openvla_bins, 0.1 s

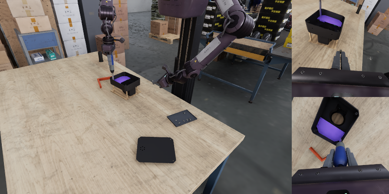R -225 -225 1061, -1 83 56, -10 56 -82, 30. L 58 -99 1083, -67 7 74, 57 -59 57, 2. Base. Camera 1394, 1 -83 -55

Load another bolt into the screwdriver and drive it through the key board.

128 128 128 128 128 128 0 126 125 129 124 127 138 11 128 128 128
